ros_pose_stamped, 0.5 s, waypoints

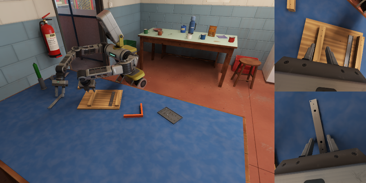R 647 -2 20, 38 32 -87, 64 -77 0, 44. L 467 208 87, -34 -35 -87, -73 68 1, 37. Base. Camera 873 1196 734, -56 -62 -55, -74 67 -1
right_pose: {position: {x: 0.6473, y: -0.0022, z: 0.0205}, orientation: {x: -0.908, y: -0.330, z: -0.243, w: 0.090}}
right_gripper: {position: 0.0437}
left_pose: {position: {x: 0.4669, y: 0.2080, z: 0.0867}, orientation: {x: 0.385, y: -0.887, z: 0.098, w: 0.235}}
left_gripper: {position: 0.0372}
base: {forward: 0.0000, left: 0.0000, turn_left: 0.000}

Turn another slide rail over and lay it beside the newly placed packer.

right_pose: {position: {x: 0.6473, y: -0.0031, z: 0.0156}, orientation: {x: -0.908, y: -0.330, z: -0.244, w: 0.089}}
right_gripper: {position: 0.0327}
base: {forward: -0.0002, left: 0.0000, turn_left: 0.000}
